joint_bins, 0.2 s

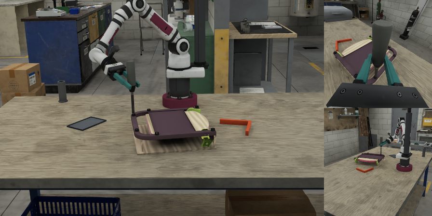R joints 55 41 101 36 95 10, 387 -177 199, 61 68 -41, 74 -67 0, 34. Camera 2108 45 635, -95 -6 -29, -5 100 -3

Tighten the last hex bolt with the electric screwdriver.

128 129 128 128 127 127 0
